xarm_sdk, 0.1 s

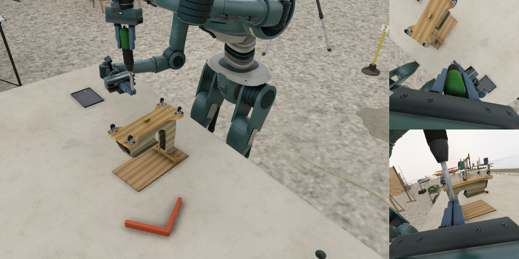R 425 -70 175, 1 100 0, 100 -1 0, 2. L 428 -60 358, 11 9 -99, 57 -82 -1, 34. Base. Camera 899 927 800, -49 -64 -60, -79 61 0
right.set_servo_cartesian([424.8, -69.6, 174.7, 61.1, -89.8, -151.5])
right.set_gripper_position(14)
left.set_servo_cartesian([428.3, -60.5, 357.7, -179.3, -7.9, 34.4])
left.set_gripper_position(260)
base.move(0.0, 0.0, 0.0)

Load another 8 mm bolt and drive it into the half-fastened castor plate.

right.set_servo_cartesian([424.7, -69.6, 175.8, 10.3, -89.4, -100.8])
right.set_gripper_position(1)
left.set_servo_cartesian([427.9, -60.4, 357.0, -179.3, -7.8, 34.4])
left.set_gripper_position(0)
base.move(0.0, 0.2, 0.0)
